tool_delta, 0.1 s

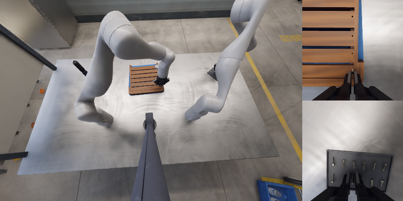R 601 772 571, -2 100 0, 70 1 -71, 10. L 81 735 430, 0 100 0, 99 0 11, 5. Camera 800, 0 93 36, 100 0 0

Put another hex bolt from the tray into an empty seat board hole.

R500500502500501500499 L500500499500500500495
